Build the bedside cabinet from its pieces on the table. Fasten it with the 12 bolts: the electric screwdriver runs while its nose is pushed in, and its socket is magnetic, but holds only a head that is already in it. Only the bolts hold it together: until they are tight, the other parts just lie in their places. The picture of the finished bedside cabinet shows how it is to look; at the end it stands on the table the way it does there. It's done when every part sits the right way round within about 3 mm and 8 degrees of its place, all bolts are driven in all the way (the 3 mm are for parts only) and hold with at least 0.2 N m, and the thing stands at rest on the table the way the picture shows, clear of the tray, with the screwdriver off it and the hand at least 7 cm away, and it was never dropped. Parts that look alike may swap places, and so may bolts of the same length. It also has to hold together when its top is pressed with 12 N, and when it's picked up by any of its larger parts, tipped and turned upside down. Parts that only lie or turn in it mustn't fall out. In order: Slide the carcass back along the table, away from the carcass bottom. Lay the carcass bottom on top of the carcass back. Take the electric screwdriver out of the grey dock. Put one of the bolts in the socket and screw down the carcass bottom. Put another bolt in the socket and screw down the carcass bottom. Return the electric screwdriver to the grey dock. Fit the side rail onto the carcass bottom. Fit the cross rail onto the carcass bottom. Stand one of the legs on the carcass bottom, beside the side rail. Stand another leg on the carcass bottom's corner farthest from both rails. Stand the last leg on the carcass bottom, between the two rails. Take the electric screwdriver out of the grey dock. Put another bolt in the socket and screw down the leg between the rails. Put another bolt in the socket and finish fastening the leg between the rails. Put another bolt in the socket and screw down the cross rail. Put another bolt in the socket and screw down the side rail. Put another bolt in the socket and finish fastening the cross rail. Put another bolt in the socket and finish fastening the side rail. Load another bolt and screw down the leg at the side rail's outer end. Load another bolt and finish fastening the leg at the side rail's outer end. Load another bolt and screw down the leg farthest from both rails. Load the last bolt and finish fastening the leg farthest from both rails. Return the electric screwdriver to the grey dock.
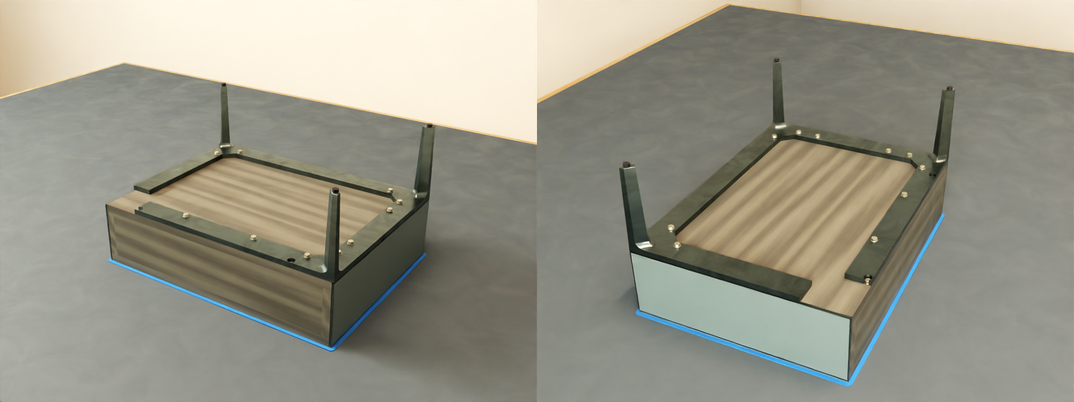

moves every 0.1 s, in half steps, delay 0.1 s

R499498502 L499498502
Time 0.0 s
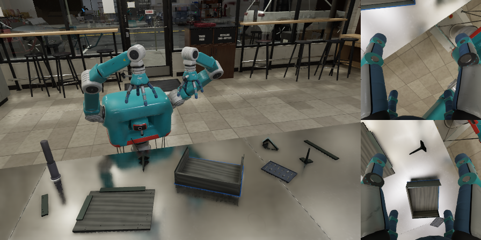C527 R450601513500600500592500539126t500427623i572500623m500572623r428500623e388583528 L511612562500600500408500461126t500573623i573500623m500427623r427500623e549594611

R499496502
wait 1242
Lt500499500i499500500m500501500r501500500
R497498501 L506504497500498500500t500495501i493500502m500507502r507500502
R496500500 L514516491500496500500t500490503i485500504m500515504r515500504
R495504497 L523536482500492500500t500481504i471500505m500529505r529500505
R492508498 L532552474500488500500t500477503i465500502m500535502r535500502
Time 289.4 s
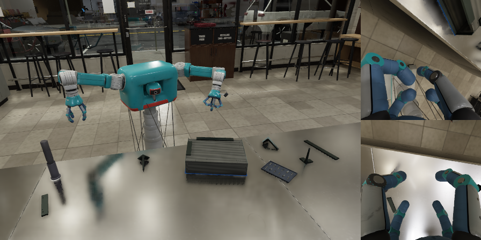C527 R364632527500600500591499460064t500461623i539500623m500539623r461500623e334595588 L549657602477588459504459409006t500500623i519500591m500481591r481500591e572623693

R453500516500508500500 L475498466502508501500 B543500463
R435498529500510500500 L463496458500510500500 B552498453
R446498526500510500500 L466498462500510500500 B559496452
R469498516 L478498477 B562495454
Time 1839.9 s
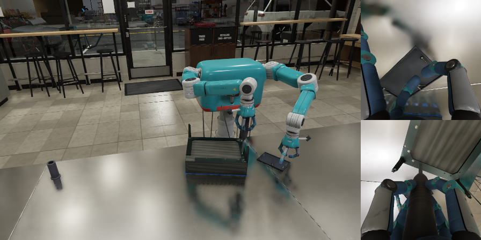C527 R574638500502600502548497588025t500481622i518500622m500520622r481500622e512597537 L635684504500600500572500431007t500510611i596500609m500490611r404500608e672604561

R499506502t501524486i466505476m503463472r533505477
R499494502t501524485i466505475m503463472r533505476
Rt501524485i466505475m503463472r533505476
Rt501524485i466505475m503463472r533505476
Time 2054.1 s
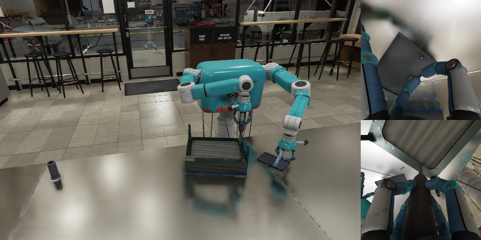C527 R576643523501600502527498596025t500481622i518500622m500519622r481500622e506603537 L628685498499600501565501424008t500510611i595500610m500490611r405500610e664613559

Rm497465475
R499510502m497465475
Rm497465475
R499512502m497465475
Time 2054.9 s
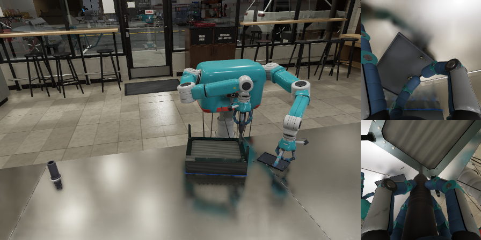C527 R576643523501600502527498596025t500481622i518500622m500520622r481500622e506603537 L628685498499600501565501424008t500510611i595500610m500490611r405500610e664613559

Rm497465475
R499512502m497465475
Rm497465475
Rm497465475
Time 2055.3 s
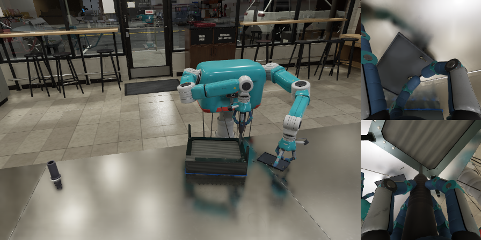C527 R576643523501600502527498596025t500481622i518500622m500519622r481500622e506604537 L628685498499600501565501424008t500510611i595500610m500490611r405500610e664613559

R499510502m497465475
Rm497465475
R499512502m497465475
Rm497465475
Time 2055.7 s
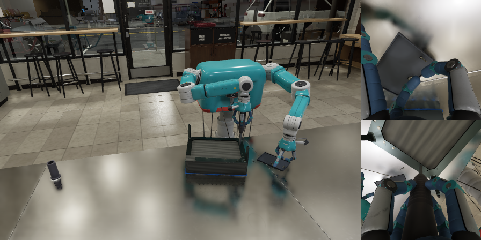C527 R576643523501600502527498596025t500481622i518500622m500520622r481500622e506604537 L628685498499600501565501424008t500510611i595500610m500490611r405500610e664613559

Rm497465475
R499510502m497465475
Rm497465475
R499512502m497465475
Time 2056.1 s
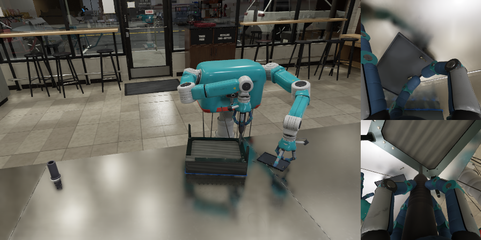C527 R576643523501600502527498596025t500481622i518500622m500520622r481500622e506604537 L628685498499600501565501424008t500510611i595500610m500490611r405500610e664613559

Rm497465475
Rm497465475
R499510502m497465475
Rm497465475
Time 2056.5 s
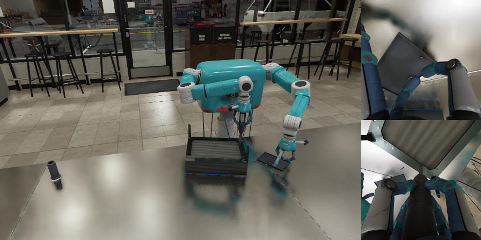C527 R576643523501600502527498596025t500481622i518500622m500520622r481500622e506604537 L628685498499600501565501424008t500510611i595500610m500490611r405500610e664613559

R499512502m497465475
Rm497465475
Rm497465475
Rm497465475
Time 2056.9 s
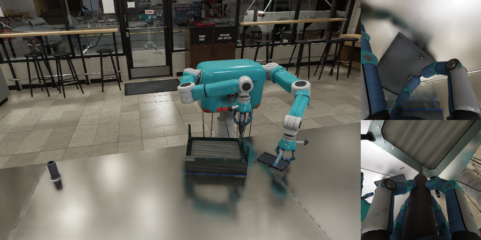C527 R576644523501600502527498596025t500481622i518500622m500520622r481500622e506604537 L628685498499600501565501424008t500510611i595500610m500490611r405500610e664613559

Rm497465475
Rm497465475
Rm497465475
Rm497465475
Rm497465475
Rm497465475
Rm497465475
Rm497465475
Rm497465475
Rm497465475
Rm497465475
Rm497465475
Rm497465475
Rm497465475
Rm497465475
Rm497465475
Rm497465475
Rm497465475
Rm497465475
Rm497465475
Rm497465475
Rm497465475
Rm497465475
Rm497465475
Rm497465475
Rm497465475
Rm497465475
Rm497465475
Rm497465475
Rm497465475 L500502500
Rm497465475 L502510501
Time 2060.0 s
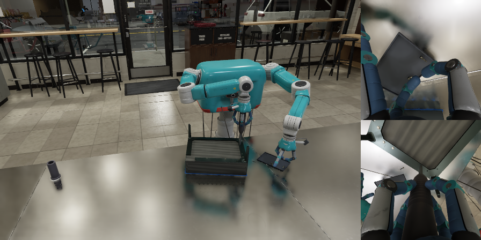C527 R576644523501600502527498596025t500481622i518500622m500520622r481500622e506604537 L628685498499600501565501424008t500510611i595500610m500490611r405500610e663614559

Rm497465475 L502522501500502500500
Rm497465475 L501532498500504500500
Rm497465475 L501536498500504500500
Rm497465475 L503532499
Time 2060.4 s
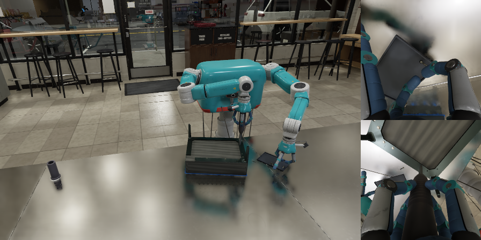C527 R576644523501600502527498596025t500481622i518500622m500520622r481500622e506604537 L629691498499600501564501423008t500510611i595500610m500490611r405500610e662618559

Rm497465475 L503524499
Rm497465475 L502516501
Rm497465475 L499508502
Rm497465475 L496502503
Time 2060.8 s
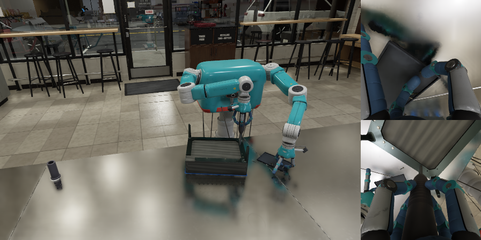C527 R576644523501600502527498596025t500481622i518500622m500520622r481500622e506604537 L629696498499600501563501423008t500510611i595500610m500490611r405500610e660621560

Rm497465475 L495500504
Rm497465475 L495502506t500500501
Rm497465475 L495502506
Rm497465475 L495502506
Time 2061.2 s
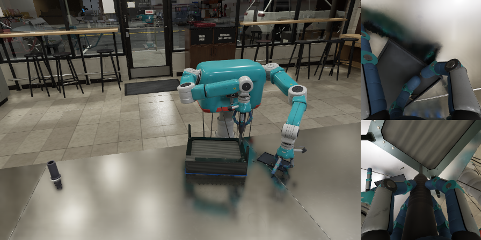C527 R576644523501600502527498596025t500481622i518500622m500520622r481500622e506604537 L628697499499600500563501423007t500510610i595500610m500490611r405500610e661621560

Rm497465475 L497502505t500501501
Rm497465475r534500475 L499504506
Rm497465475 L498504508
Rm497465475 L495502509t500502502
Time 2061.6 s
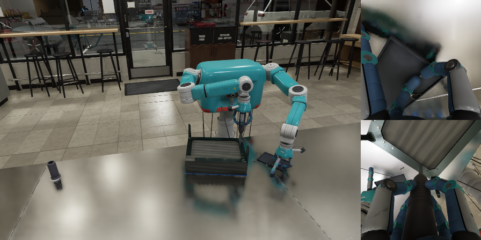C527 R576644524501600502527498596025t500481622i518500622m500520622r481500622e506604537 L627697500499600500563501423007t500509610i595500610m500490611r405500610e662621560

Rm497465475 L496502507
Rm497465475 L496500507t500502502
Rm497465475 L497498505
R499510502m497465475 L499496502
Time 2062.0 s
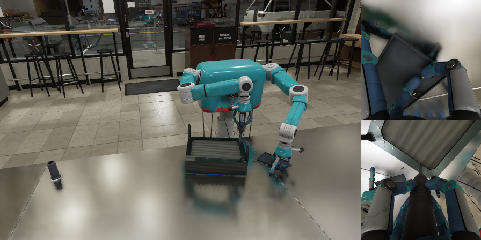C527 R576644523501600502527498596025t500481622i518500622m500520622r481500622e506604537 L626697501499600500563501423008t500510611i595500610m500490611r405500610e662620560

Rm497465475 L500490500
Rm497465475 L501486498
Rm497465475 L501482498500494500500
Rm497465475 L498480499500482500500t500499499
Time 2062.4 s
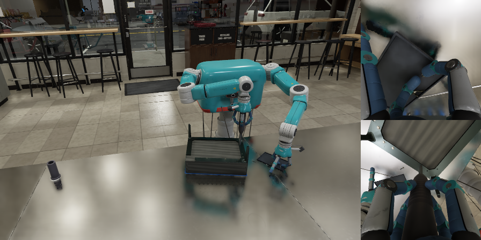C527 R576644523501600502527498596025t500481622i518500622m500520622r481500622e506604537 L626696501499600501563501423009t500511612i595500610m500490611r405500610e663619560

Rm497465475 L496482498500470500500
Rm497465475 L497484496500460500500
R499512502m497465475 L498484495500456500500
Rm497465475 L497484494500454500500
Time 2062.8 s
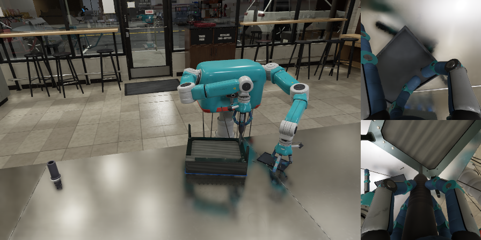C527 R576644524501600502527498596025t500481622i518500622m500520622r481500622e506604537 L626692500499600500581501441008t500511611i595500610m500490611r405500610e662617559

Rm497465475 L497484494500454500500
Rm497465475 L498486495500456500500
Rm497465475 L498486495500458500500
Rm497465475 L498486495500460500500
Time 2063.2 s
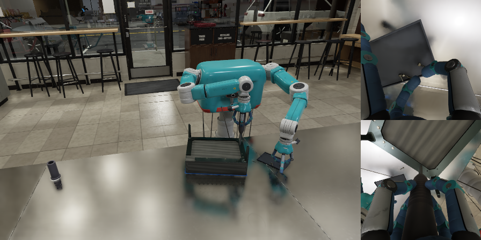C527 R576644524501600502527498596025t500481622i518500622m500520622r481500622e506604537 L626690499499600500596501472008t500511611i595500610m500490611r405500610e661616559

Rm497465475 L497488496500468500500
Rm497465475 L496492498500480500500
Rm497465475 L498494499500490500500
Rm497465475 L500496500500496500500
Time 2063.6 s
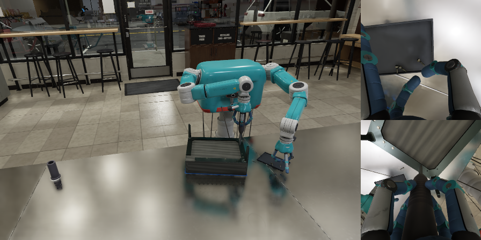C527 R576644524501600502527498596025t500481622i518500622m500520622r481500622e506604537 L625688498499600500600501492008t500511611i595500610m500490611r405500610e660615559

Rm497465475
Rm497465475
Rm497465475 L500496500
Rm497465475
Rm497465475
Rm497465475
Rm497465475
Rm497465475
Rm497465475 L500498500
Rm497465475
Rm497465475
Rm497465475
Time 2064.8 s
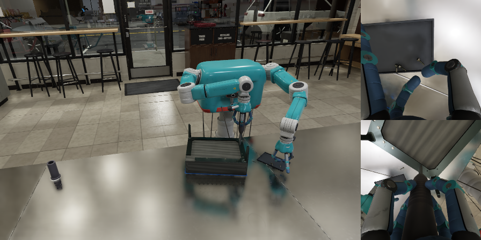C527 R576644524501600502527498596025t500481622i518500622m500520622r481500622e506604537 L625688498499600500600501493008t500511611i595500610m500490611r405500610e660615559

Rm497465475
Rm497465475
Rm497465475
Rm497465475
Rm497465475
Rm497465475
Rm497465475
Rm497465475 L500500500
Rm497465475 L500506500500504500500
Rm497465475 L500516500500508500500
Rm497465475 L500528500501512498500
Ri467501476m497465475 L500534500501514498500
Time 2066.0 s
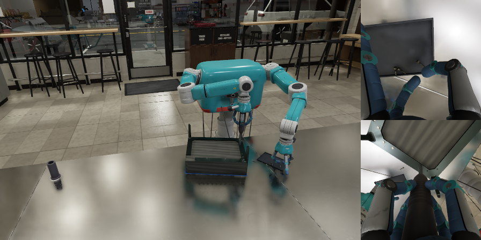C527 R576644524501600502527498596025t500481622i518500622m500520622r481500622e506604537 L625692498500600500599500488008t500511611i595500610m500490611r405500610e659618559

Rm497465475 L502530501
Rm497465475 L502522501500504500500
Rm497465475 L499514502
Rm497465475 L500508500500500500500
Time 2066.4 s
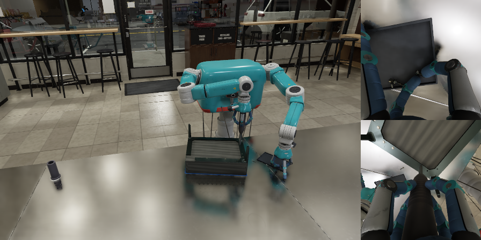C527 R576644524501600502527498596025t500481622i518500622m500520622r481500622e506604537 L625697498500600500599500483007t500510611i595500609m500490611r405500610e657621559

Ri467501476m497465475
Ri467501476m497465475 Li502500498
Ri467501476m497465475r534501476 Lm500500501
Ri467501476m497465475r534501476 Lt500501501
Ri467501476m497465475
Ri467501476m497465475 Li502500498m500499501
Ri467501476m497465475
Ri467501476m497465475 Lm500499502
Ri467501476m497465475 Lt500501502i504500496
Ri467501476m497465475 Li501500498
Ri467501476m497465475 Li501500499m500498502
Ri467501476m497465475
Ri467501476m497465475
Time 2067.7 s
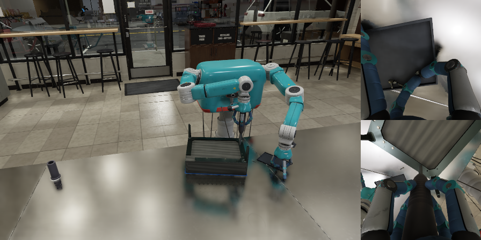C527 R576644524501600502527498596025t500481622i518500622m500520622r481500622e506604537 L625697498500600500599500483007t500510611i596500609m500490611r405500610e657621559

Rt499526483i467501476m497465475 Li502500498
Rt499526483i467501476m497465475 Lt500502502i501500499
Rt499526483i467501476m497465475r534501475
Rt499526483i467501476m497465475r534501475
Rt499526483i467501476m497465475 Lm500497502
Rt499526483i467501476m497465475
Rt499526483i467501476m497465475
Rt499526483i467501476m497465475
Rt499526483i467501476m497465475 L498504499
Rt499526483i467501476m497465475 L497498496
Ri467501476m497465475r534501476
Ri467501476m497465475 L497504496t500502502i499500500
Ri467501476m497465475r534501475 L499506497t500502501
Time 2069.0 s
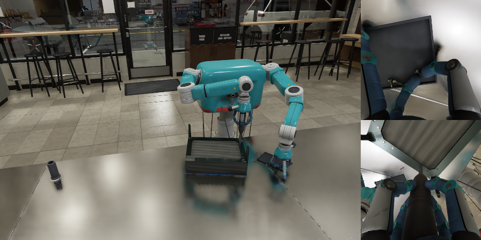C527 R576644524501600502527498596025t500481622i518500622m500520622r481500622e506604537 L625697497500600500599500483008t500511612i596500609m500489612r405500610e655621559

Rt499526483i467501476m497465475r534501475
Ri467501476m497465475r534501476 Lt500495500i501500499m500505500
Rt499526483i467501476m497465475r534501475
Rt499526483i467501476m497465475r534501475 Lt500495500m500505500
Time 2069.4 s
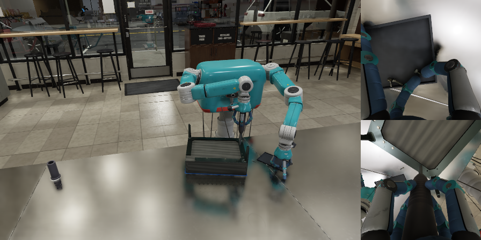C527 R576644524501600502527498596025t500481622i518500622m500520622r481500622e506604537 L625697497500600501599500483005t500509611i595500609m500491612r405500610e655622559

Ri467501476m497465475r534501475 Lt500495500m500505500
Ri467501476m497465475r534501475 Lt500498499m500503498r499500499
Rt499526483i467501476m497465475r534501475 Lt500497497i498500502m500505496r501500501
Rt499526483i467501476m497465475r534501475 L500504500i496500503r503500502
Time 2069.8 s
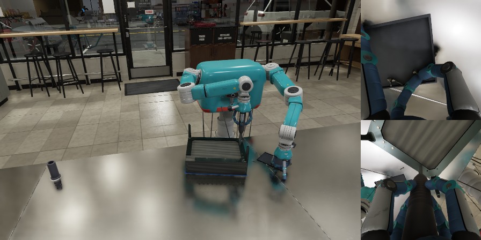C527 R576644524501600502527498596025t500481622i518500622m500520622r481500622e506604537 L625697497499600501599501483000t500505611i596500609m500494611r405500610e655622559

Ri467501476m497465475r534501475 L502500501i495500504r504500503
Ri467501476m497465475r534501475 L503494499i494500505m500505496r504500503
Ri467501476m497465475r534501475 L501486498t500496497m500506496r505500504
Ri467501476m497465475r534501475 L500480500i495500504m500507495r505500504
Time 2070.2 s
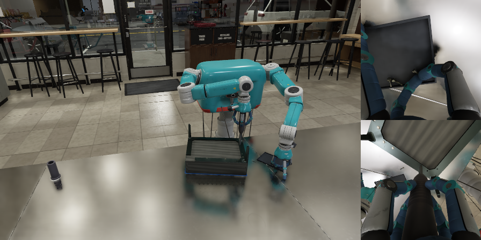C527 R576644524501600502527498596025t500481622i518500622m500520622r481500622e506604537 L625696497500600501599500483000t500505610i593500612m500494611r410500614e655621559

Ri467501476m497465475r534501475 L500476500i495500504r506500504
Ri467501476m497465475r534501475 L500474500i495500504r505500503
Ri467501476m497465475r534501475 L499474502i494500504
Ri467501476m497465475r534501475 L500480500i494500504r505500503
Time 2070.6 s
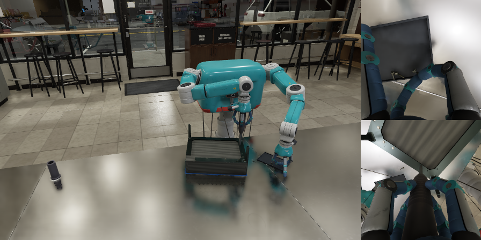C527 R576644524501600502527498596025t500481622i518500622m500520622r481500622e506604537 L625691497500600500599500483000t500505610i587500616m500494611r416500618e658618559

Ri467501476m497465475r534501475 L500488500i497500502r505500503
Ri467501476m497465475r534501475 Li496500502
Ri467501476m497465475r534501475
Ri467501476m497465475r534501475
Ri467501476m497465475r534501475 Li497500502
